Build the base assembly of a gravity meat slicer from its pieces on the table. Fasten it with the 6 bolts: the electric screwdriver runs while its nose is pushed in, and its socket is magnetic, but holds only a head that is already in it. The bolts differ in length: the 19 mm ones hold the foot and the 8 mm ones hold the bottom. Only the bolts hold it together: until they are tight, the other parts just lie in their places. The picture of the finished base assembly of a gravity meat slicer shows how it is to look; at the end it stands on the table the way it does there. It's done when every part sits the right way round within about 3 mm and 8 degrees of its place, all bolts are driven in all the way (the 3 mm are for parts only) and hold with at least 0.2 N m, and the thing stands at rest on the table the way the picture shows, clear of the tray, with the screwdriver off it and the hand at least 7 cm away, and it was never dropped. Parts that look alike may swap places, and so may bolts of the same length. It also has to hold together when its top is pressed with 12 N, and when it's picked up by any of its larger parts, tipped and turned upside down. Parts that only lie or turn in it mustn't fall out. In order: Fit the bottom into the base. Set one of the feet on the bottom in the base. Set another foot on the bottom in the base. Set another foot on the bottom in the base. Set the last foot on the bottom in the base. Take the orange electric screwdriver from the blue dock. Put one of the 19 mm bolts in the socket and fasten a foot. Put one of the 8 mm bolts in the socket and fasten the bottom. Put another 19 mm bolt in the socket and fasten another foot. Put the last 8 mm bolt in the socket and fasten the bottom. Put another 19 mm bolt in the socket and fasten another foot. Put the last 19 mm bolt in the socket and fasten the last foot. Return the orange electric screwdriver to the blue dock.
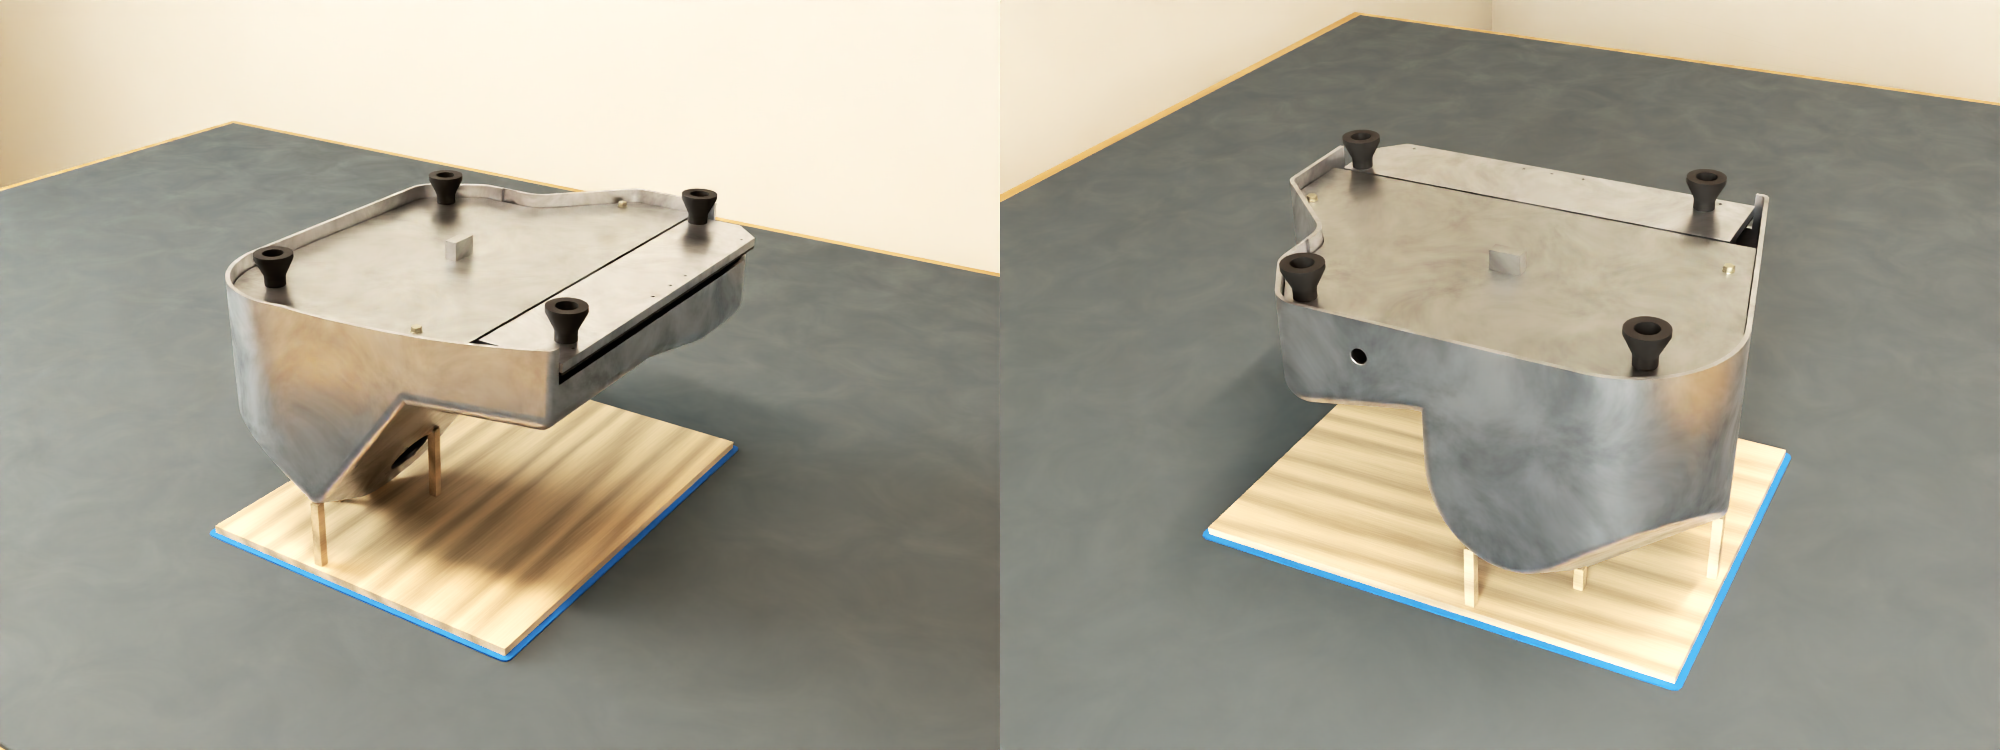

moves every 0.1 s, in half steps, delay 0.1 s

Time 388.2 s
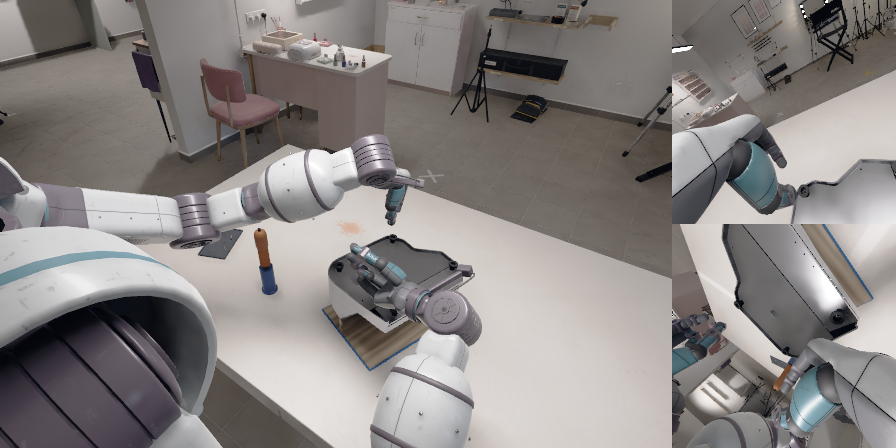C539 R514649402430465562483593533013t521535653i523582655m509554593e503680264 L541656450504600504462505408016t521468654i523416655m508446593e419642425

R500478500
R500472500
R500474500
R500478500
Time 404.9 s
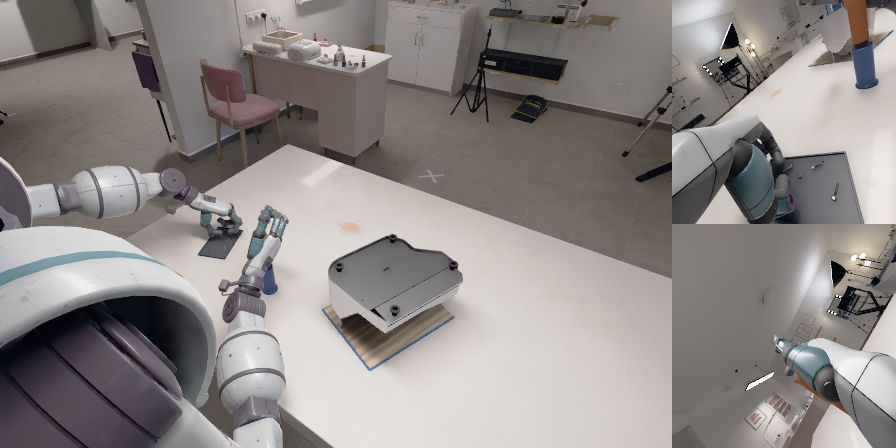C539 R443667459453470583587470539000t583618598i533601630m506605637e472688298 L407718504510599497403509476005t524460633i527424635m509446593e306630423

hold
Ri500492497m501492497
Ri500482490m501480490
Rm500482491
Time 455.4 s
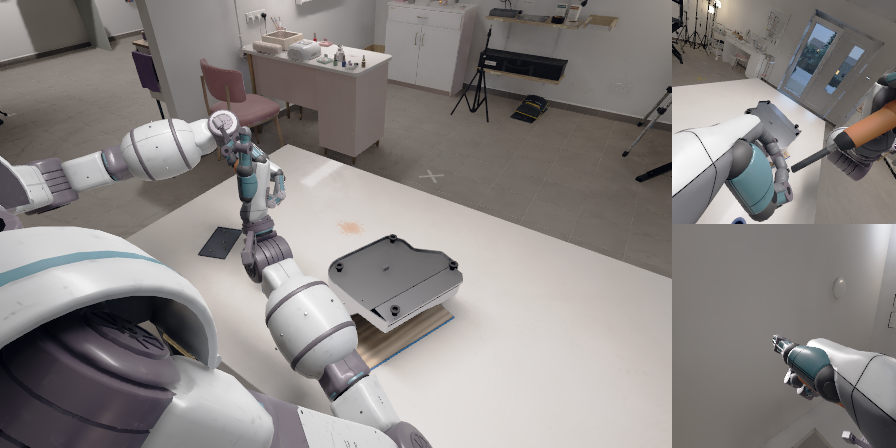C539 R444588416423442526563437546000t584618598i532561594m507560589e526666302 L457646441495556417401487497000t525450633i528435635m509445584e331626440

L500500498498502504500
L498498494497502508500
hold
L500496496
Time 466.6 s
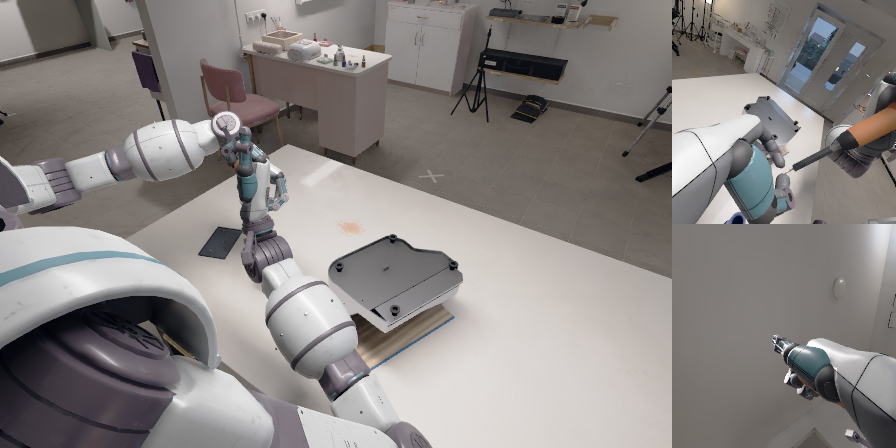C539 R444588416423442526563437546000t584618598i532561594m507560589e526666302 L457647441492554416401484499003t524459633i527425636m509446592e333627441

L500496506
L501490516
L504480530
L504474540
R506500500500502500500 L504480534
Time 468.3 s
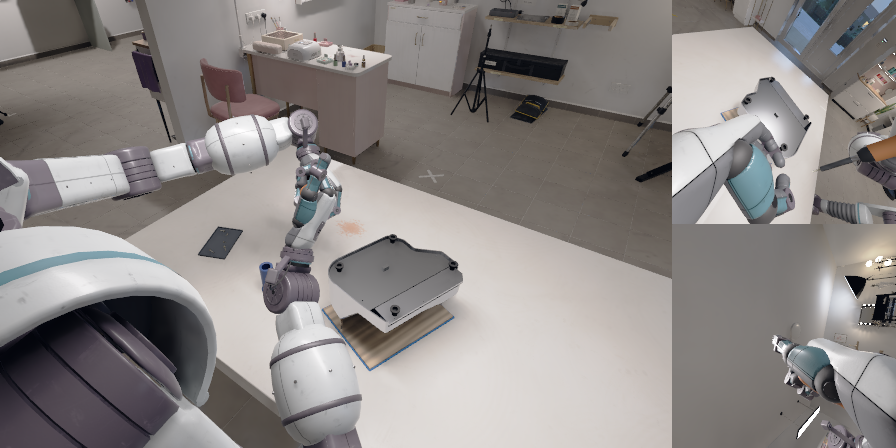C539 R484596412455439565589465528000t584618598i532561594m507560589e509677269 L489654443460544420414452516003t524459633i527425636m509446593e384623449

R593516486478530505500 L580538473503512524500
R593514486478530501500e458512471 L567530480503510520500
R593516486478530499500 L555524485503510514500
R591518486478530499500e493500480 L539520488503508510500e571480478
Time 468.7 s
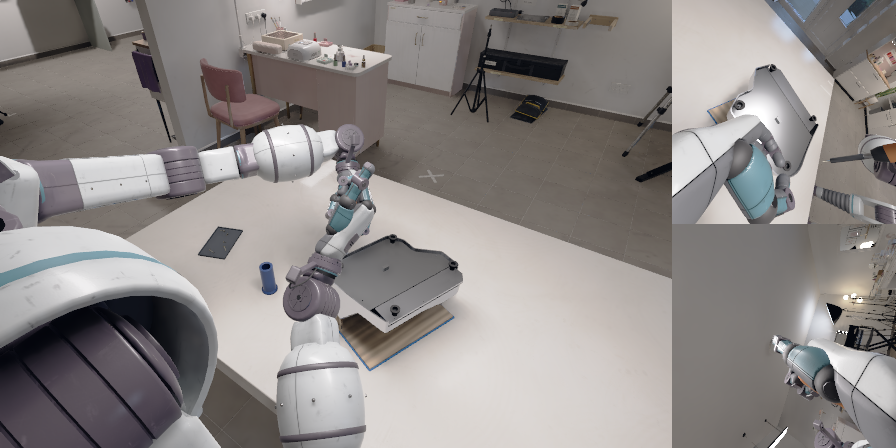C539 R505601410473449582595472514000t584618598i532561594m507560589e500680261 L506661438445535424426437524003t524459633i527425636m509446593e413620443

R589516488480528497500 L525512490502504508500
R580520491482524495500 L512506497
R566524494484522497500 L504502500
R550526495486518497500
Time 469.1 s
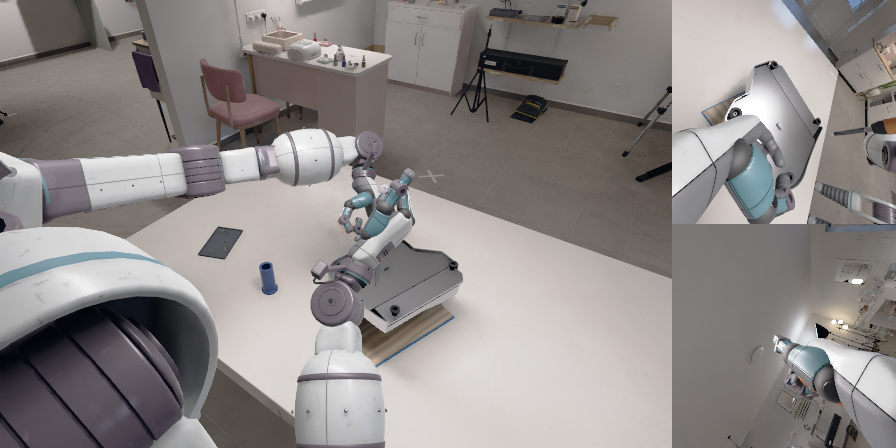C539 R525605408489461591596471499000t584618598i532561594m507560589e501679256 L512664436440532426431432526003t524459633i527425636m509446593e424617439

R538526496490514497500
R524524499494508498500
R512522499496504500500
R504516500
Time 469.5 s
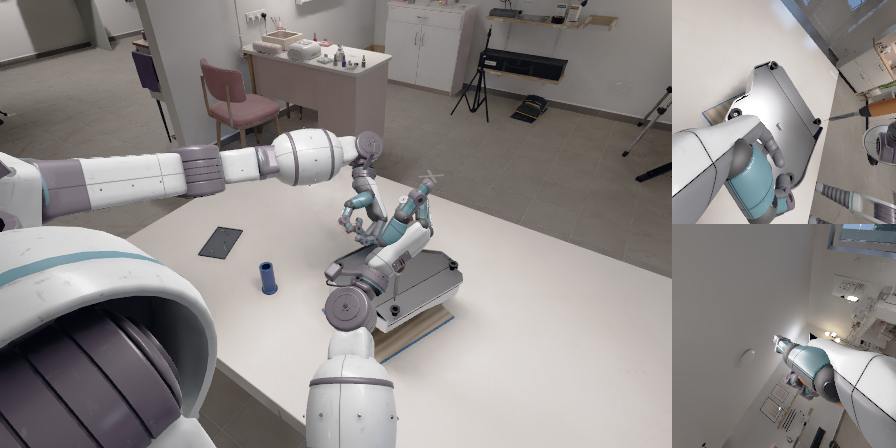C539 R534611407497468595595469492000t584618598i532561594m507560589e503678254 L512665436441533427431432526003t524459633i527425636m509446593e424617439

R500510500498502500500
R500506500
R500502500
R500500500498500502500
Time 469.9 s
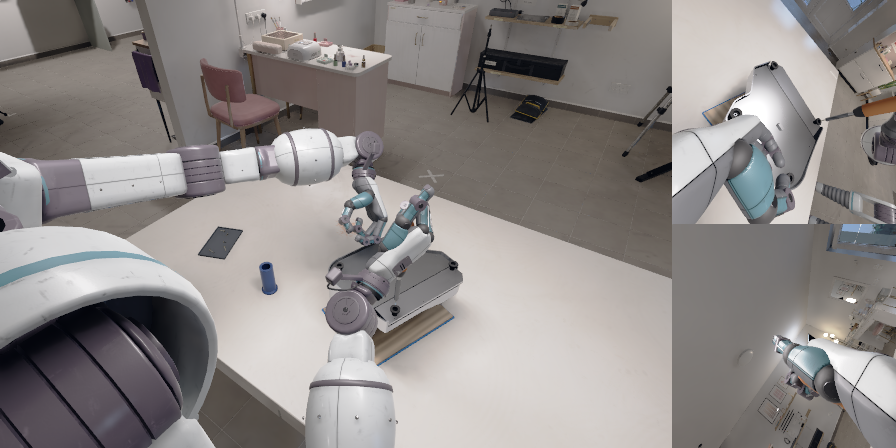C539 R535614407498468595595469491000t584618598i532561594m507560589e501678254 L512665436441533427431433526003t524459633i527425636m509446593e424617439

hold
hold
hold
hold
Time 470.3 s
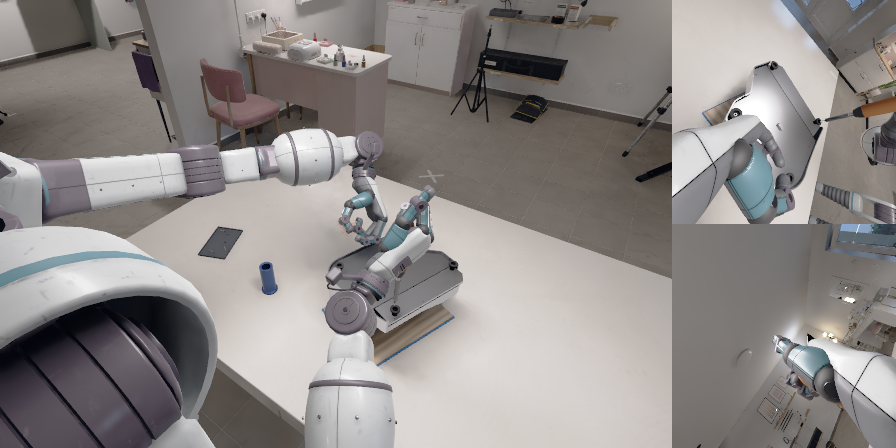C539 R535614407499468595595470491000t584618598i532561594m507560589e501678254 L512665436441533426431432526003t524459633i527425636m509446593e424617439

hold
hold
hold
hold
hold
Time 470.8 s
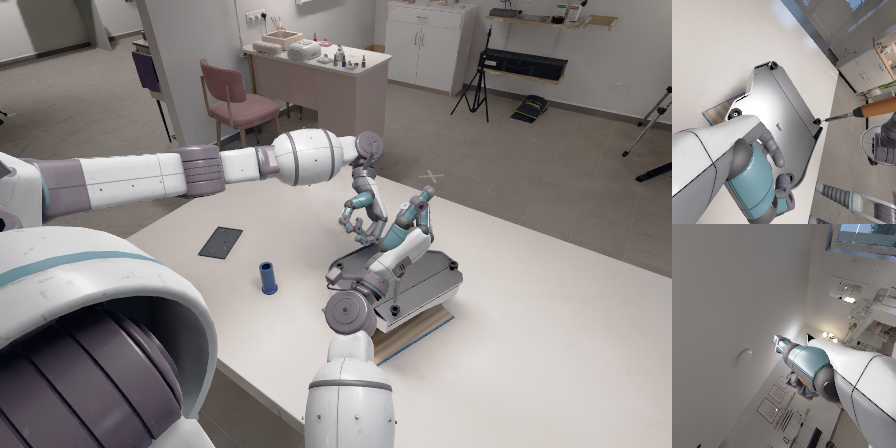C539 R535614407499468595595470491000t584618598i532561594m507560589e501678254 L512665436441533427431432526003t524459633i527425636m509446593e424617439

hold
hold
hold
hold
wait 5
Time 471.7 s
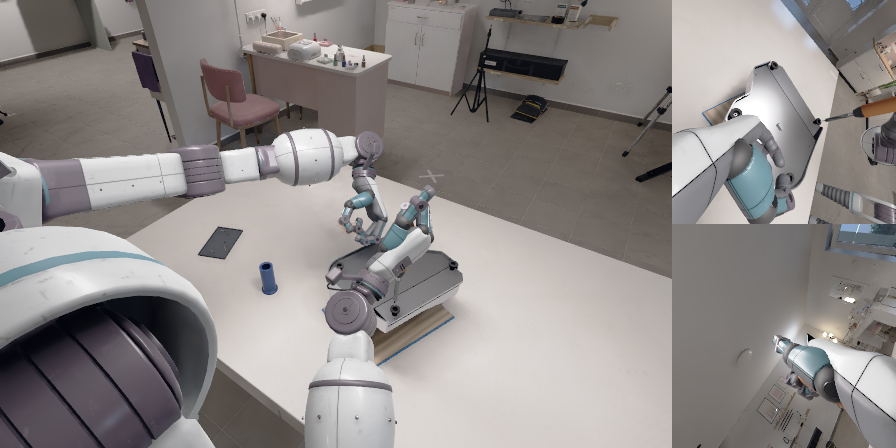C539 R535614407499468595595470491000t584618598i532561594m507560589e501678254 L512665436441533427431432526003t524459633i527425636m509446593e424617439

hold
hold
hold
hold
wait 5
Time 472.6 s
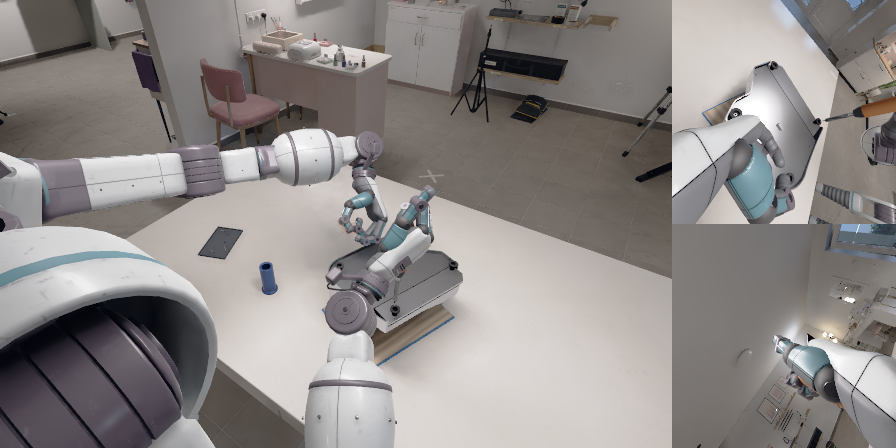C539 R535614407499468595595470491000t584618598i532561594m507560589e501678254 L512665436441533427431432526003t524459633i527425636m509446593e424617439

hold
hold
hold
hold
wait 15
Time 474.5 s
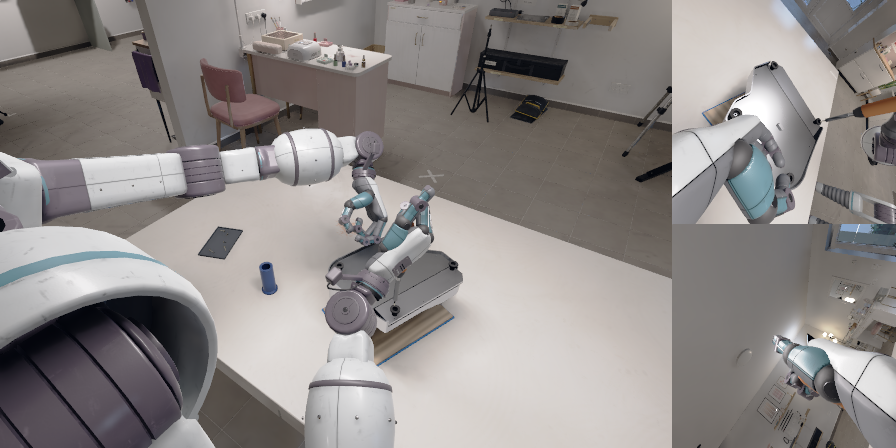C539 R535614407499468595595470491000t584618598i532561594m507560589e501678254 L512665436441533427431432526003t524459633i527425636m509446593e424617439

hold
hold
hold
hold
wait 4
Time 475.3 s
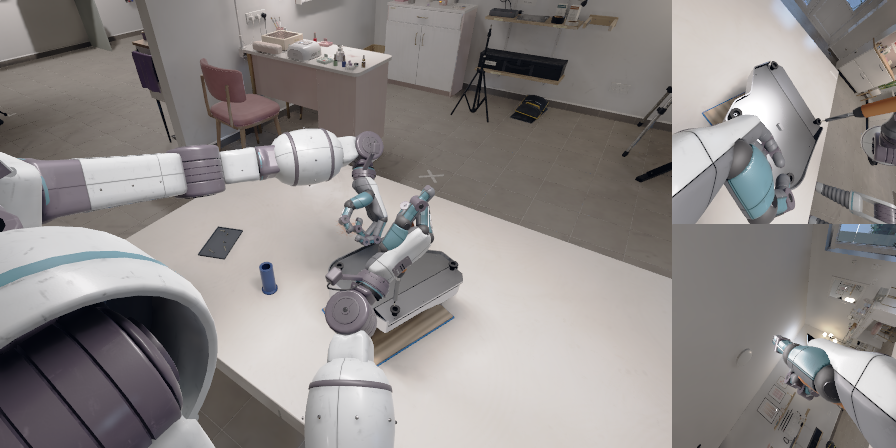C539 R535614407499468595595470491000t584618598i532561594m507560589e501678254 L512665436441533427431432526003t524459633i527425636m509446593e424617439

hold
hold
hold
hold
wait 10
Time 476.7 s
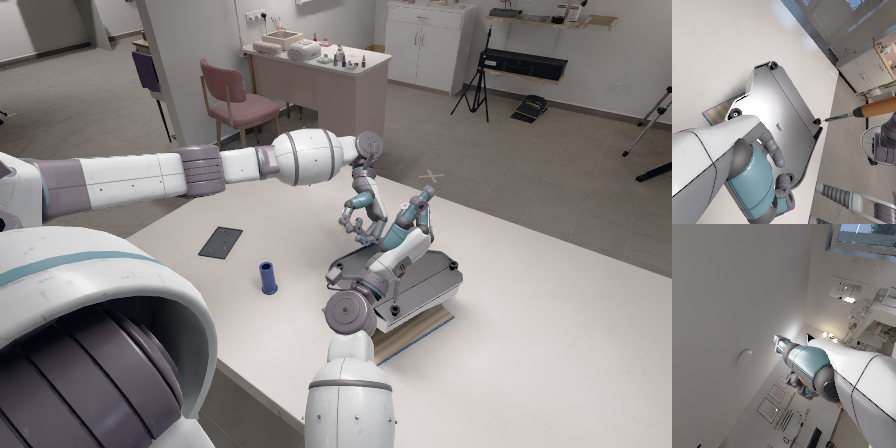C539 R535614407499468595595470491000t584618598i532561594m507560589e501678254 L512665436441533427431432526003t524459633i527425636m509446593e424617439

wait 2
L500500498
R500500498 L500500496504496498500e483498511
R502502498 L498500492508492494500
R502504496 L493498486511486491500
R500506496 L489498481515480489500
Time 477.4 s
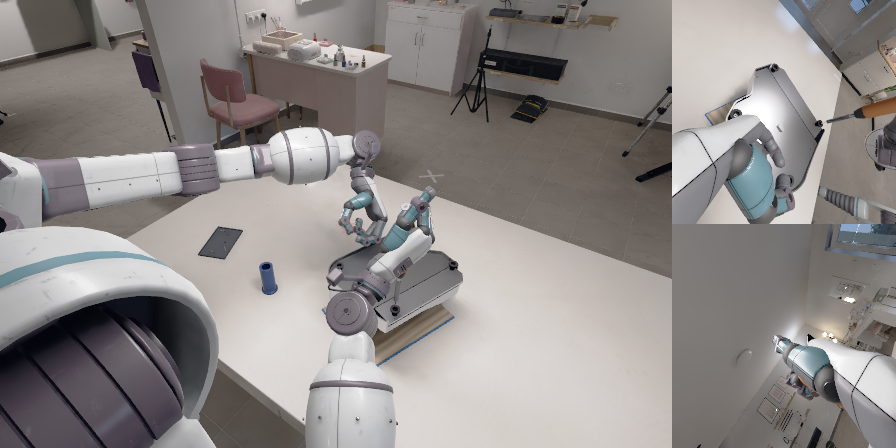C539 R535615407499468595595470491000t584618598i532561594m507560589e501678253 L512665435444538426428434520003t524459633i527425636m509446593e420617441

R500506496 L486494475521472485500
R500502498498500500500 L484492469527466480500
L480494463531462476500
L479494459533460476500
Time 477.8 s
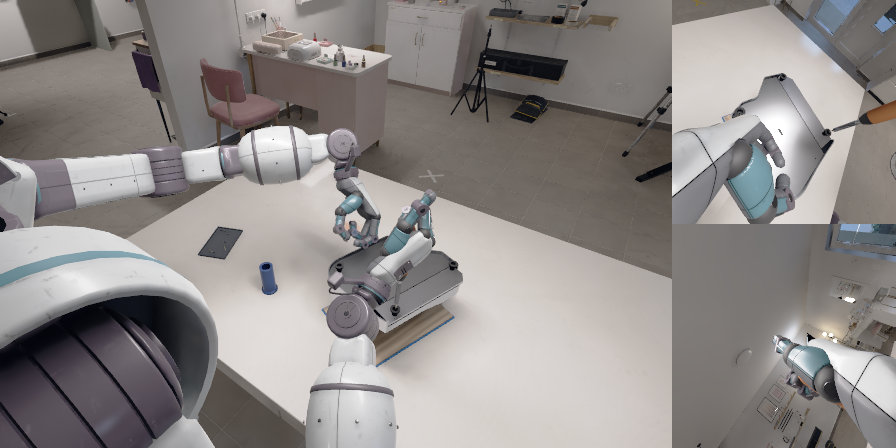C539 R535616406498469595595469492000t584618598i532561594m507560589e501678252 L511665429466556425419441493003t524459633i527425636m509446593e399621447

L479496457533460476500
L481496455532460474500
L481498453532460474500
L481496451532460474500
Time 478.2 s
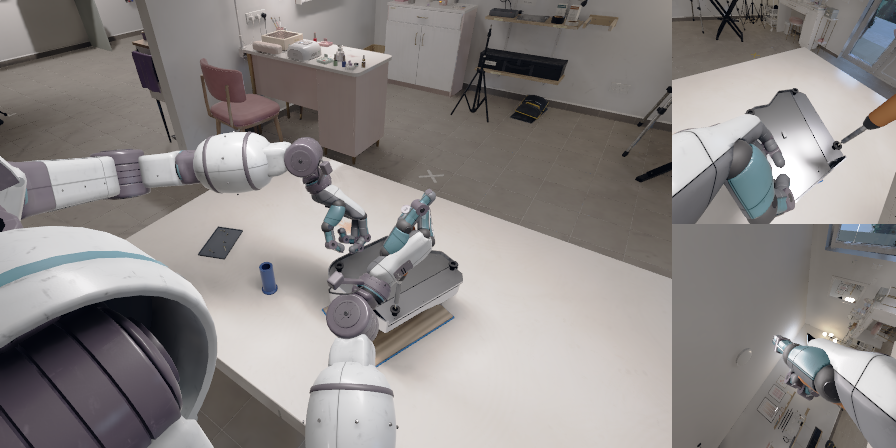C539 R535616406498469595595469492000t584618598i532561594m507560589e501678252 L508665420498577437418463457003t524459633i527425636m509446593e374624449

L481498451533460476500
L483498453531462476500
L485500455529466478500
L488502461527470480500
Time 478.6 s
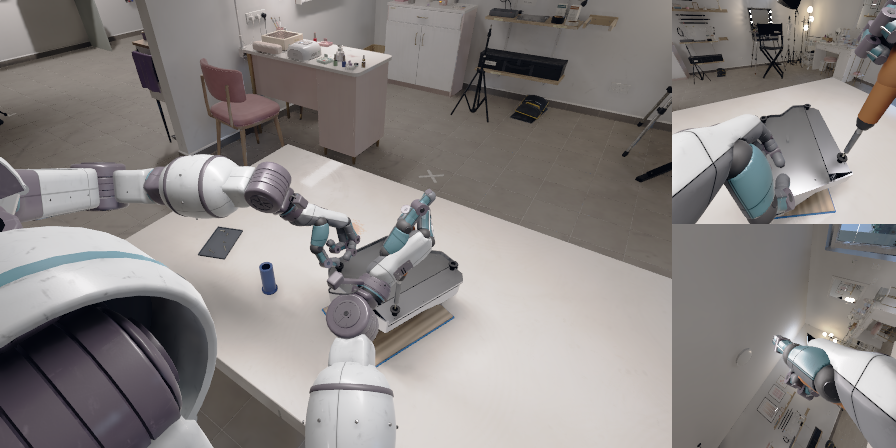C539 R535616406498469595595469491000t584618598i532561594m507560589e501678252 L506665412525587457428487432003t524459633i527425636m509446593e361630446

L492502468521474485500
L495502476517480489500
L497502484511486491500e505526482
R500500500 L497504490508490496500
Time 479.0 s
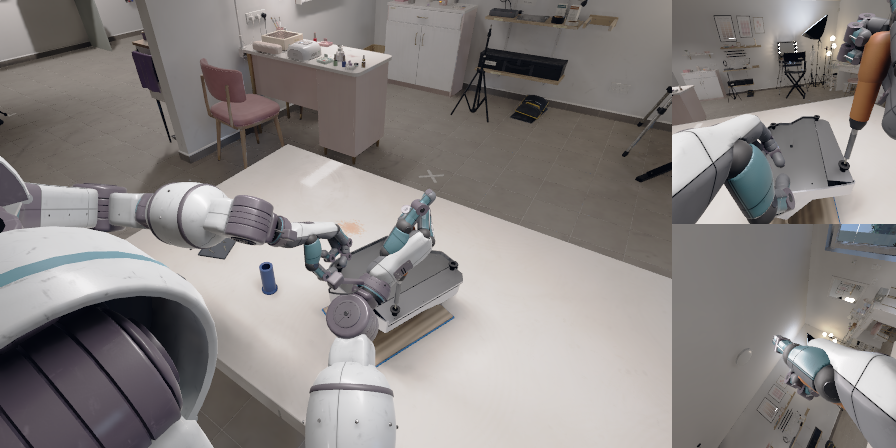C539 R535616406499469595595469491000t584618598i532561594m507560589e501678252 L504665406543588479443508418003t524459633i527425636m509446593e360641439

hold
hold
L500500500
hold
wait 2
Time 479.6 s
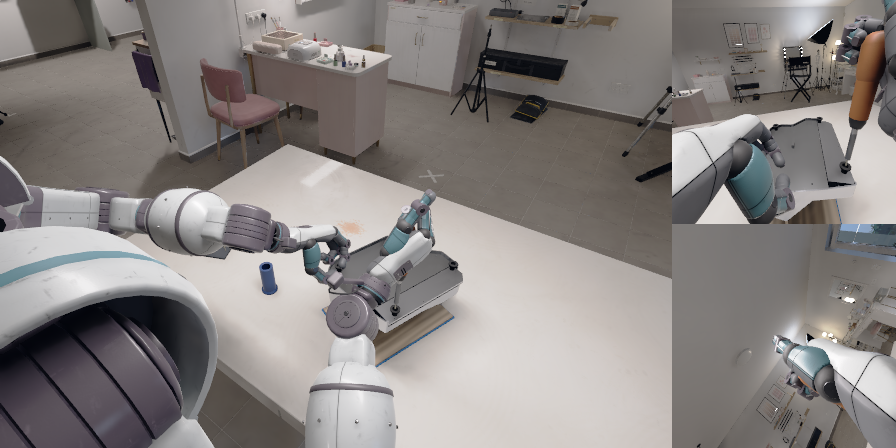C539 R535616406499469595595470491000t584618598i532561594m507560589e501678252 L504665405544588483446511416003t524459633i527425636m509446593e360643437

hold
hold
hold
hold
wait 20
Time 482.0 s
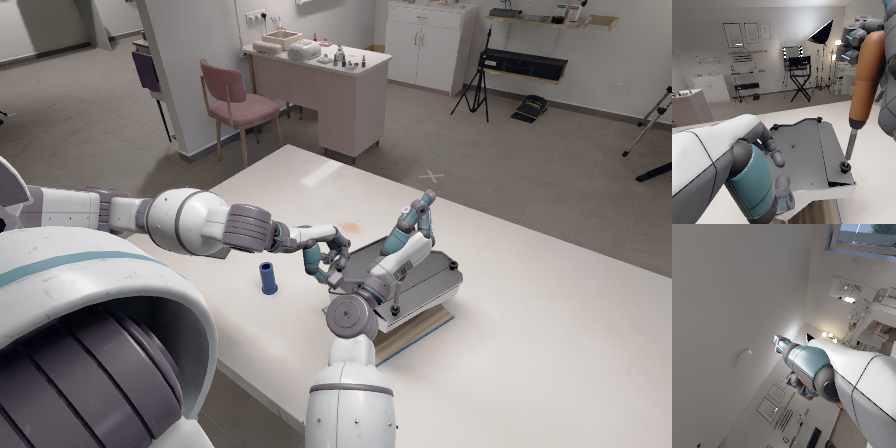C539 R535616406499469595595469491000t584618598i532561594m507560589e501678252 L504665405544588483446511416003t524459633i527425636m509446593e360643437

hold
hold
hold
hold
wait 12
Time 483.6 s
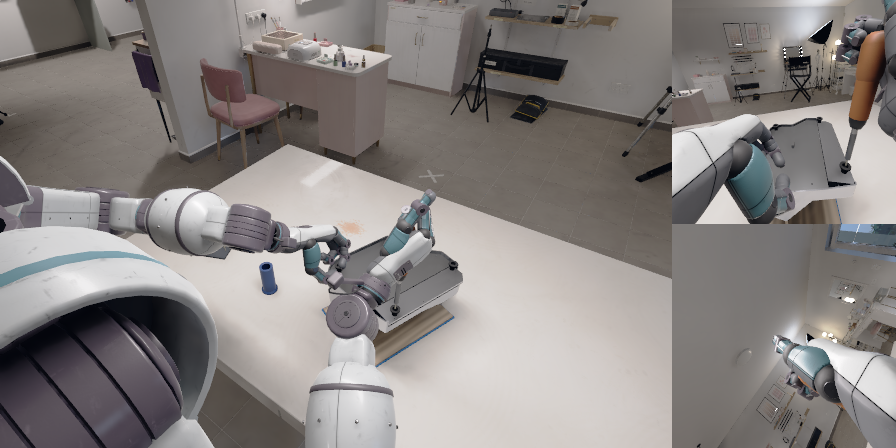C539 R535616406499469595595469491000t584618598i532561594m507560589e501678252 L504665405544588483446511416003t524459633i527425636m509446593e360643437

hold
hold
hold
hold
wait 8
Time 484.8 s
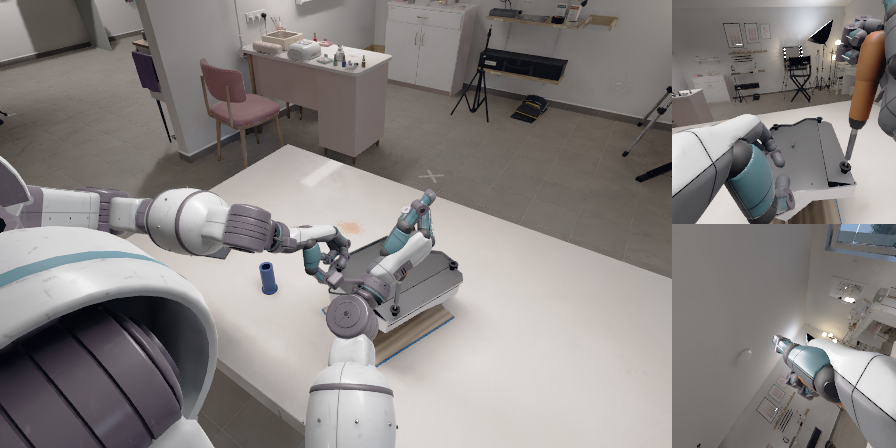C539 R535616406499469595595469491000t584618598i532561594m507560589e501678252 L504665405544588483446511416003t524459633i527425636m509446593e360643437

hold
hold
hold
hold
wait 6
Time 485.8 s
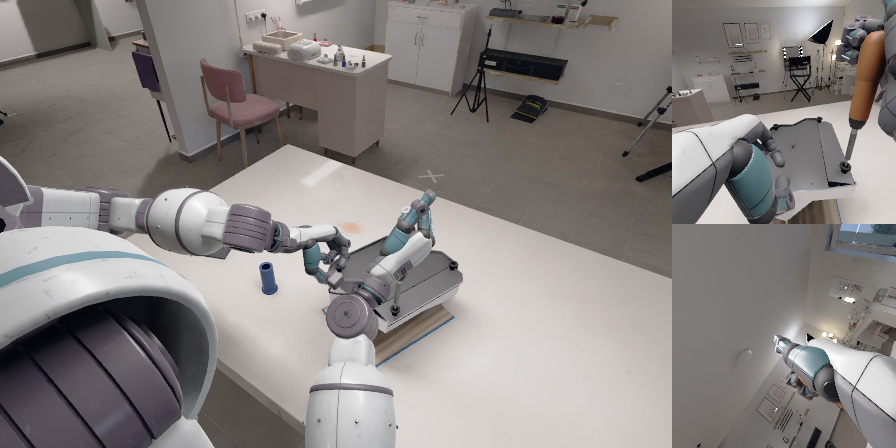C539 R535616406499469595595469491000t584618598i532561594m507560589e501678252 L504665405544588483446511416003t524459633i527425636m509446593e360643437

hold
hold
hold
hold
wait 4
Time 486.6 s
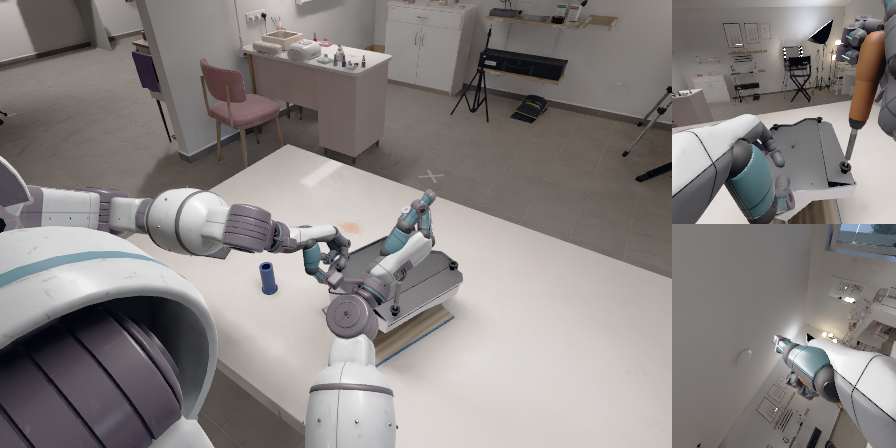C539 R535616406499469595595469491000t584618598i532561594m507560589e501678252 L504665405544588483446511416003t524459633i527425636m509446593e360643437

hold
hold
hold
hold
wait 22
